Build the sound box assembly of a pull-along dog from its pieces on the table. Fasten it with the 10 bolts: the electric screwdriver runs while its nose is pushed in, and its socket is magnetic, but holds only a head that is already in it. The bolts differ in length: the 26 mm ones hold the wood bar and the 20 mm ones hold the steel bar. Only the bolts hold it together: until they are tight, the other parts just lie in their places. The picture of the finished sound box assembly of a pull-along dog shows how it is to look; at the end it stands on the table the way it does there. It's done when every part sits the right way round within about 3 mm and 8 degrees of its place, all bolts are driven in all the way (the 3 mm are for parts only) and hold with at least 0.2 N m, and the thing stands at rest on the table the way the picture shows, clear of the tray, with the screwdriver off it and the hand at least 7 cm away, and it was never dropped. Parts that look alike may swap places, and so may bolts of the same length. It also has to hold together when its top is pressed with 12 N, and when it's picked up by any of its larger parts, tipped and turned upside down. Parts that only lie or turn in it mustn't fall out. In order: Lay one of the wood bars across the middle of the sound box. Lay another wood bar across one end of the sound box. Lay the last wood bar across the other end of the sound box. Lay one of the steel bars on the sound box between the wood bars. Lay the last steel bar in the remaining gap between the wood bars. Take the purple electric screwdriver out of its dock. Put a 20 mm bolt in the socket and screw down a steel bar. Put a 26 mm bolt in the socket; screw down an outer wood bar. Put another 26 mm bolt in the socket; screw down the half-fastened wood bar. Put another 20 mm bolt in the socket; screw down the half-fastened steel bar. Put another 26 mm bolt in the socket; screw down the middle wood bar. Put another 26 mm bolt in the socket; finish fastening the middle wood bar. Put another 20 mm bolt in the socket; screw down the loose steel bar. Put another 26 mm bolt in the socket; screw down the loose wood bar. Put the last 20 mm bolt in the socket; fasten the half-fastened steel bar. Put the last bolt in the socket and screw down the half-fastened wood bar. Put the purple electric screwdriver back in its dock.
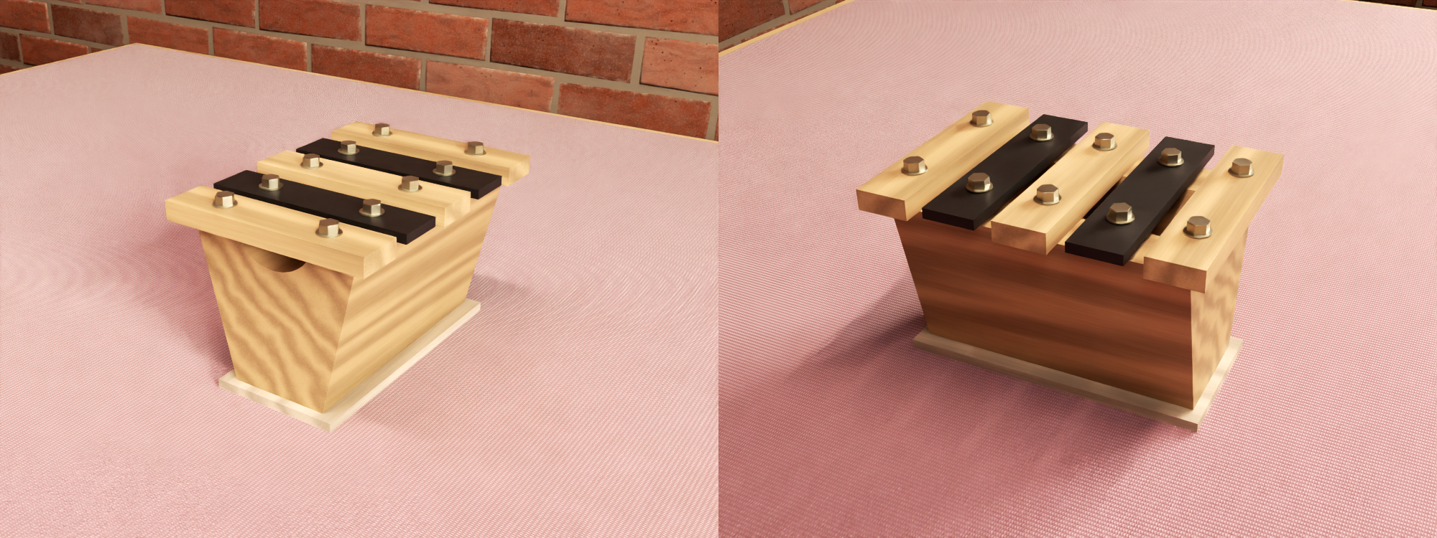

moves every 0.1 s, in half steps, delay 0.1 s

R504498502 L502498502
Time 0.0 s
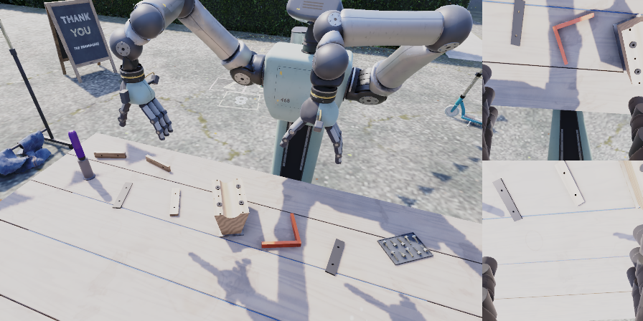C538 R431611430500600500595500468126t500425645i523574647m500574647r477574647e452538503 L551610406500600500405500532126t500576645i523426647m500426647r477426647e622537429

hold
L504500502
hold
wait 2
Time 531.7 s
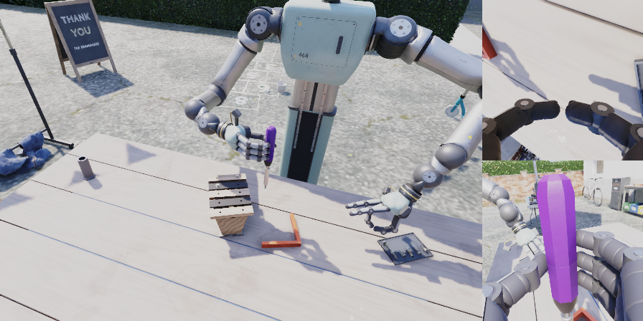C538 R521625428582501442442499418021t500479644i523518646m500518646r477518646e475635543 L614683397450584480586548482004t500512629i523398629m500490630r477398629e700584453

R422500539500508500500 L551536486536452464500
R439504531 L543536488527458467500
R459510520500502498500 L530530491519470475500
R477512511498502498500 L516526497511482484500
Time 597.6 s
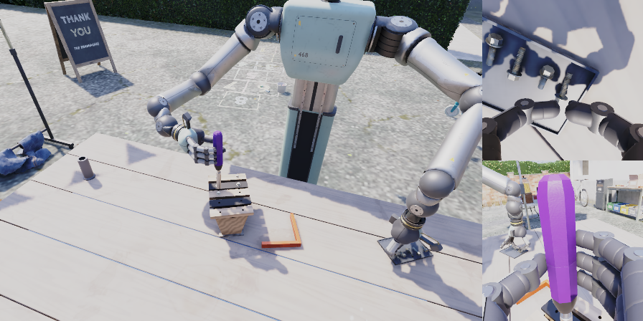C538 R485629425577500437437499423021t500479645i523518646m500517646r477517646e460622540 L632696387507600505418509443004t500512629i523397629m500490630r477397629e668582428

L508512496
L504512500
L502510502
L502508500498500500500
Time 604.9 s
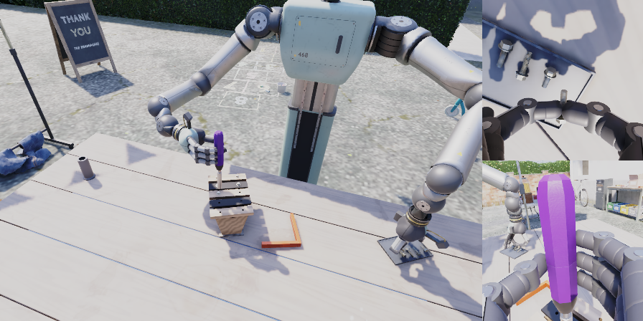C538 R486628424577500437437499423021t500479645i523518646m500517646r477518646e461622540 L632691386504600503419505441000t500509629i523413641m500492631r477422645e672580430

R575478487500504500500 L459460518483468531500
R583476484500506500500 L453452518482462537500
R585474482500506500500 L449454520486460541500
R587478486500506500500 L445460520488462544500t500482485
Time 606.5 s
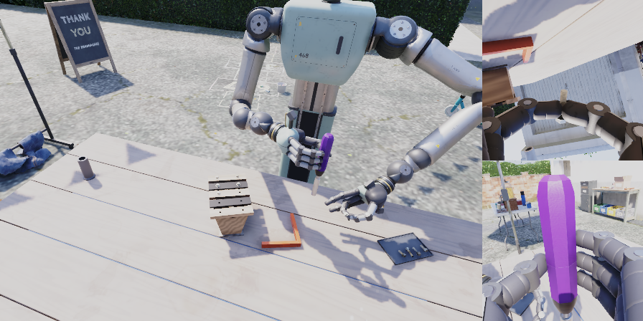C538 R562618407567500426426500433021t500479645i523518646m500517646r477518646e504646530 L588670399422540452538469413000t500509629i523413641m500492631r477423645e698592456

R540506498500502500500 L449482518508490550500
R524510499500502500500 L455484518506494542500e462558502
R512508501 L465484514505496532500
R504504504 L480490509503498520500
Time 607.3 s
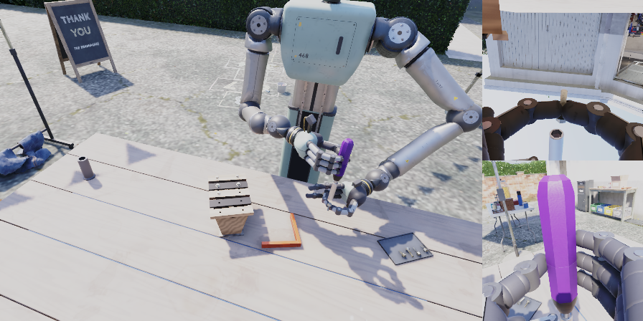C538 R573620405565501424424500435021t500479645i523518646m500517646r477518646e513647529 L574665404415504447553499415000t500509629i523413641m500492631r477423645e688610457

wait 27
Rm500483494
hold
hold
hold
hold
hold
hold
hold
hold
hold
R498498502
R498504500500498500500
R500508498500496500500
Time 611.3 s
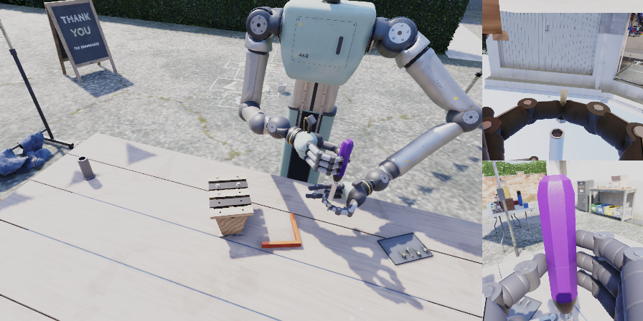C538 R573620405565501424424500435021t500479645i523518646m500518646r477518646e513647529 L574665404415505447553499415000t500509629i523413641m500492631r477423645e688610457

R500510498500496500500
R500510500500496500500
R500510502500496500500
R498506504
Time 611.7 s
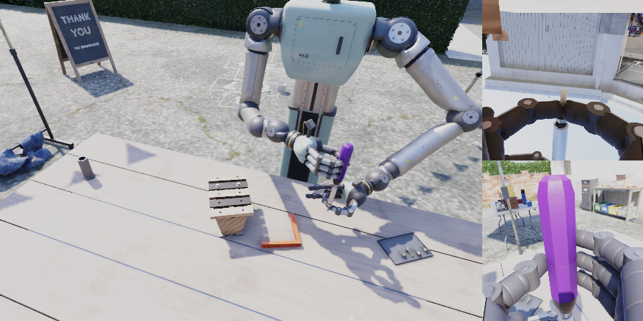C538 R573623404568501426426500432021t500479645i523518646m500518646r477518646e512647528 L574665403415505447553499415000t500509629i523413641m500492631r477423645e688610457

R498502504498498500500
hold
R500500502
hold
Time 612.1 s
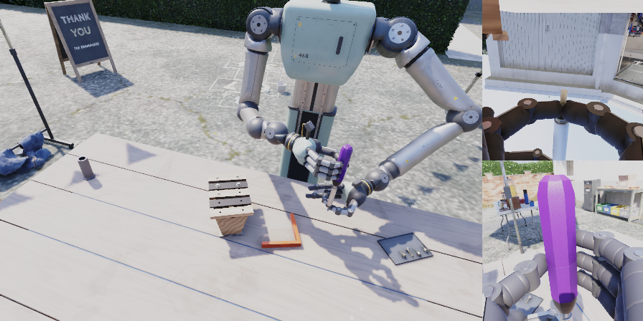C538 R573624404569501427427499431021t500479645i523518646m500518646r477518646e511647528 L574665404415505447553499415000t500509629i523413641m500492631r477423645e688610457

R500500504
hold
R498500506
R496500504500496500500
R496496500500490500500
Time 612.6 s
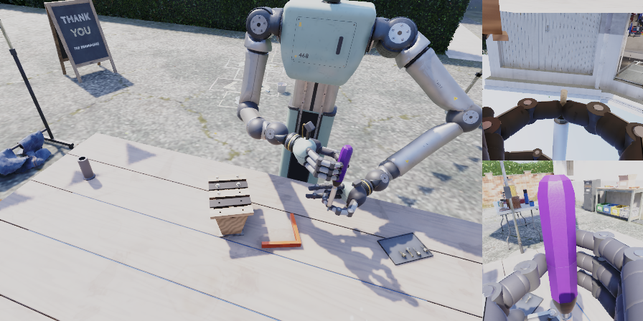C538 R573625405569501427427499431021t500479645i523518646m500518646r477518646e511647528 L574665404415504447553499415000t500509629i523413641m500492631r477423645e688610457

R496496498
R500496500500504500500
R502498504500514500500
R504498508498516500500
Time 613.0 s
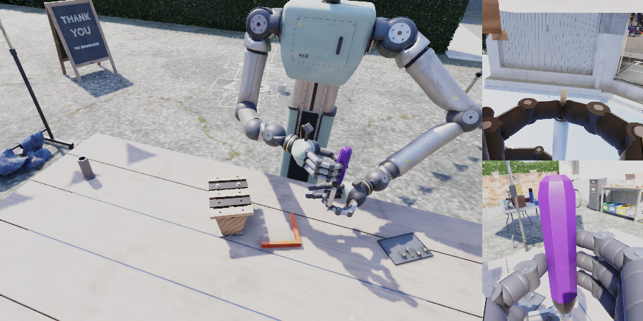C538 R572625404570501429429500430021t500479645i523518646m500518646r477517646e510646526 L574665403415504447553499415000t500509629i523413641m500492631r477423645e688610457

R502498508m500483493
R498500504500496500500
R494502500500490498500
R494502500
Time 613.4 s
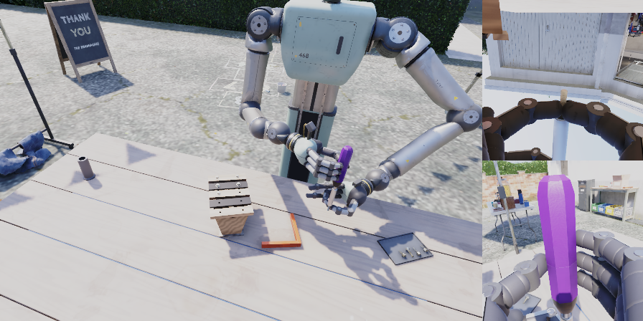C538 R573626405567501425425499433021t500479645i523518646m500518646r477518646e513647529 L574665404415504447553499415000t500509629i523413641m500492631r477423645e688610457

hold
hold
hold
R500500502
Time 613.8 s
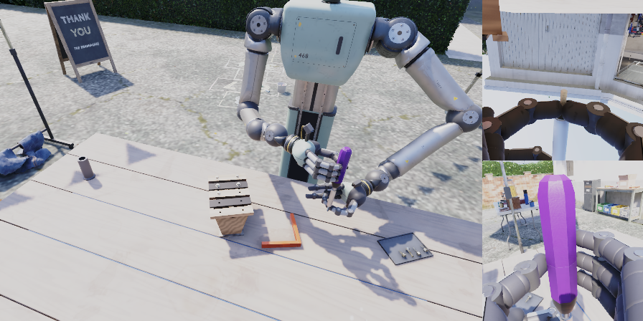C538 R573626404569500427427500431021t500479645i523518646m500518646r477518646e511647528 L574665404415505447553499415000t500509629i523413641m500492631r477423645e688610457

hold
hold
hold
hold
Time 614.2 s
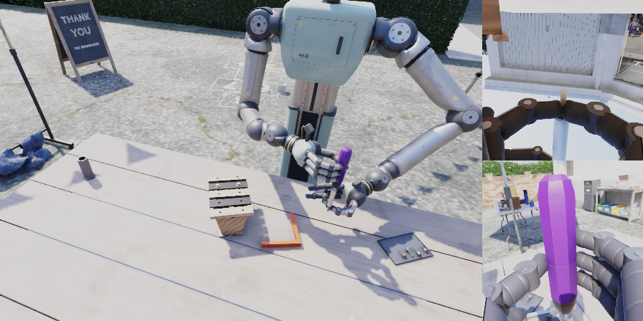C538 R573626404569500427427500431021t500479645i523518646m500518646r477517646e511647528 L574665404415505447553499415000t500509629i523413641m500492631r477423645e688610457

hold
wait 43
Lt500490493m500516490
Lt500501500m500501500
Lm500499500
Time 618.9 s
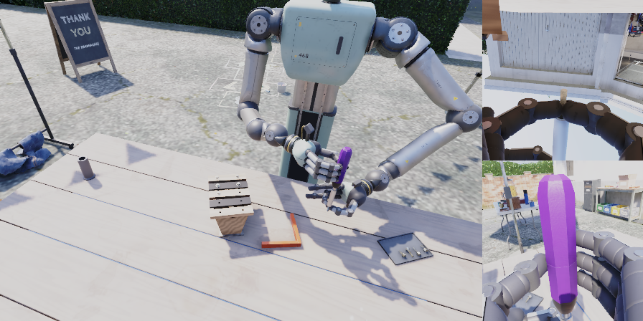C538 R573626404569500427427500431021t500479645i523518646m500518646r477518646e511647528 L574665404415504447553499415000t500509629i523413641m500492631r477423645e688610457

hold
R500496504500500500500 Lt500501500
Lt500502500m500498500
Lt500506500i500499499m500494500r500498499
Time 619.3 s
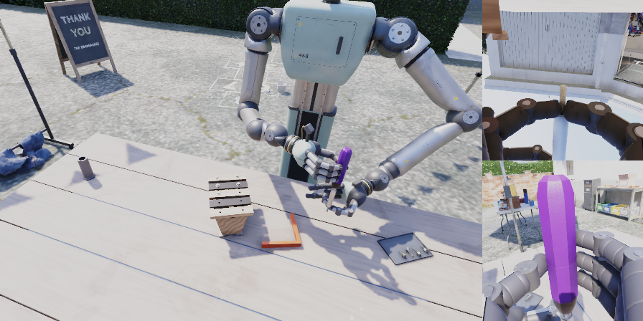C538 R573626404569501427427500431021t500479645i523518646m500518646r477518646e511647528 L574665403415504447553499415001t500510629i523413641m500491631r477423645e688610457

Lt500509500i500492494m500491499r500487493
Lt500507500i500491494r500486492
R498496502 Lt500503500i500489492m500497500r500486492
Li500491493r500488491
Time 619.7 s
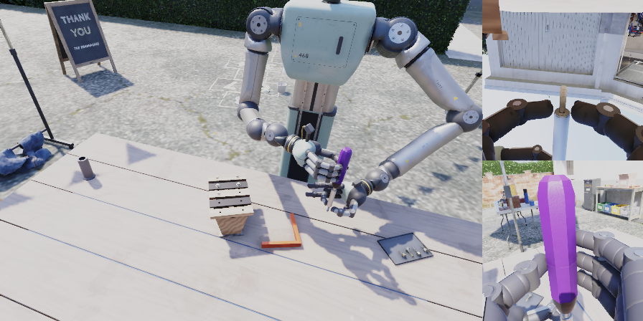C538 R573626404569501427427500431021t500479645i523518646m500518646r477518646e511647528 L574665403415504447553499415016t500517629i523406636m500483630r477411639e688610457

Li500494495m500501500r500489492
Li500496496m500501500r500492494
hold
Li500498498r500499499
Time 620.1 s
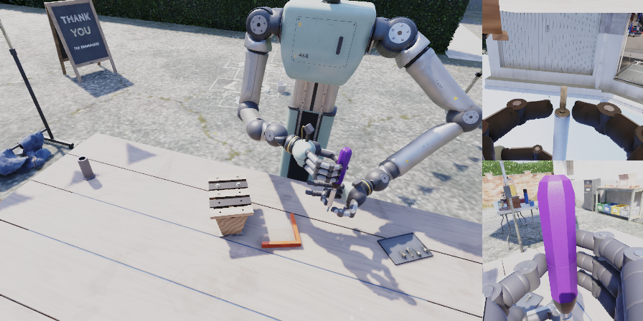C538 R573626404569501427427500431021t500479645i523518646m500518646r477518646e511647528 L574665404415504447553499415016t500517629i523399631m500484630r477398630e688610457

L500498504i500496496
L506498508i500496496r500499499
R498498504 L516498511r500498498
R494498506 L525500513496500494500t500497500i500497497m500503500
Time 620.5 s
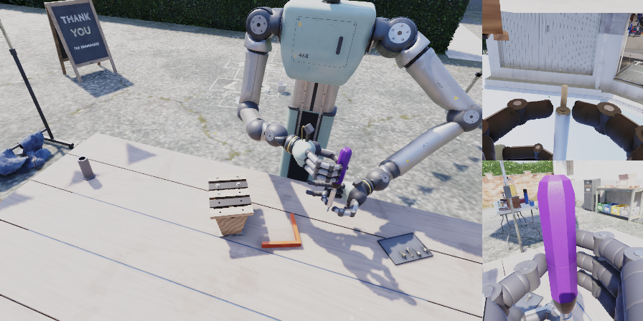C538 R573626404569501427427500431021t500479645i523518646m500518646r477518646e511647528 L575665404415505447553499415015t500517629i523400632m500484630r477399631e688609457

R488496507 L536506512493500484500t500495500i500497497m500505500
R471494511500498500500 L544510506487502469500t500498500m500502500
R451496518 L548512498482506453500t500496498i500498498m500507497r500499499
R427498523498496500500 L552514492479510441500t500491494i500501500m500514491r500502502
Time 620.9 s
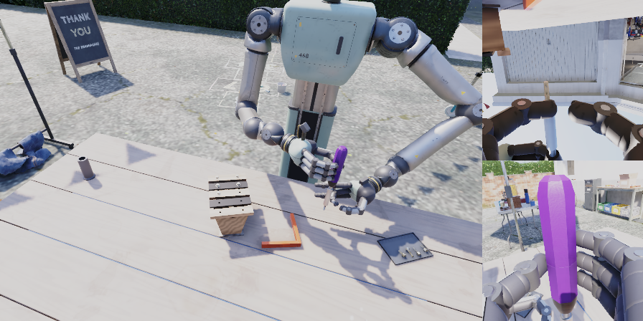C538 R569626406569501428428500431021t500479645i523518646m500518646r477518646e509647529 L584667406416515448550484415009t500514629i523401632m500488630r477400631e694604459

R411496528498494500500 L557516487477514433500t500488492i500504503m500519487r500505504
R400492532500494500500 L561518483475520429500t500490495i500505504m500513493r500507505
R400494536500494500500 L559520485477526429500t500503503i500491492m500494505r500495496
R402496536 L557522485481530431500
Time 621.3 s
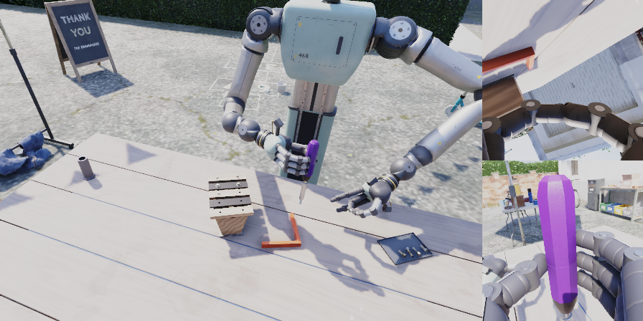C538 R549626412572501430430499428021t500479645i523518646m500518646r477518646e496644534 L596672402426546452522449417000t500509626i523408638m500496626r477406636e702589459

R398496534498494500500e445478522 L557520485483534431500i500490492
R399496532498494500500 L555520484487538433500i500496496
R394492533500494500500 L555522482491544434500t500501501i500497497r500498498
R396492535500494500500 L553524482495546436500i500499499e474486459
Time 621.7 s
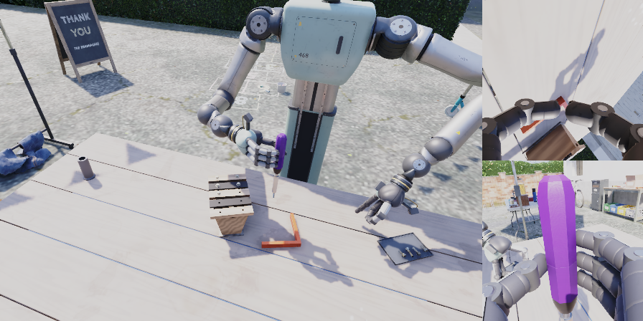C538 R528625419574500433433499426021t500479645i523518646m500518646r477518646e484640539 L609678399445574462471440425004t500512628i523399630m500490630r477399631e704580457

R398492536498494500500 L551524480499550438500
R413496530 L553526478503552440500
R431500521500496500500 L553528480507554442500r500497497
R453506514 L553530480512558444500
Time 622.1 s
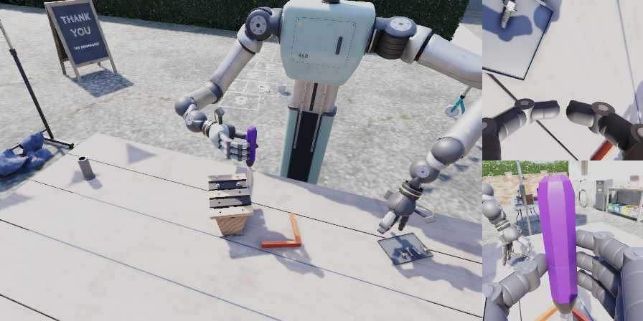C538 R508624426577500436436499423021t500479644i523518646m500518646r477518646e472633544 L622684394472593477423464447005t500512629i523398629m500490630r477400631e698578449

R476508507 L549530480516556449500
R490508506 L547530482520554455500
R496504504 L543530488520548461500
L530528491515536471500
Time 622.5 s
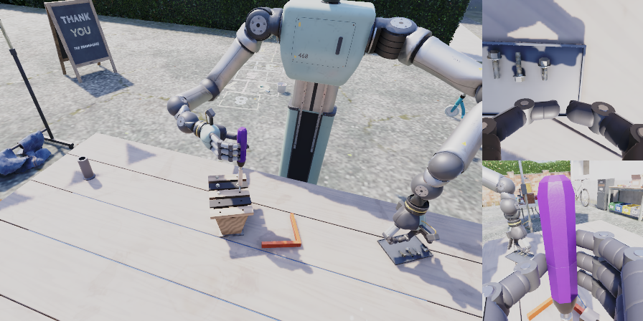C538 R502627427577500437437499423021t500479644i523518646m500518646r477518646e469631545 L633691390501600495402500483005t500512629i523398629m500490630r477399631e683579436

L520526495511524480500
L512518499506512490500
L504510502502504496500
L502504504
